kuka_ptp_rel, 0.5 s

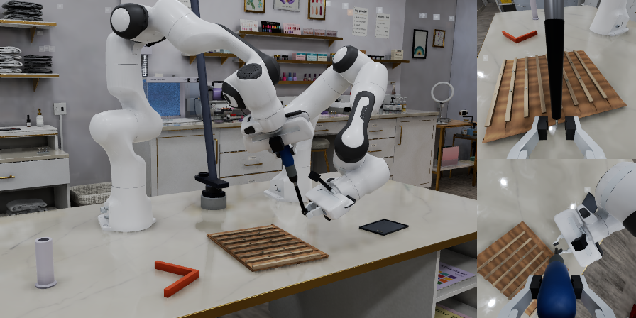R joints 17 -4 13 134 47 48 -135, 472 -36 283, -13 56 -82, 75 60 29, 34. L joints -27 44 50 126 50 41 41, 497 40 95, -30 -84 -46, -94 34 0, 20. Camera 1574 -923 509, -82 54 -17, 55 84 1

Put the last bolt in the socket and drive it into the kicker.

R: PTP_REL {A1 -1.28, A2 1.21, A3 -0.95, A4 -1.71, A5 -4.66, A6 2.04, A7 2.26}
R: GRIP(0.4)
L: PTP_REL {A1 -1.88, A2 -6.61, A3 -2.25, A4 1.63, A5 -5.07, A6 2.20, A7 -0.41}
L: GRIP(16.3)
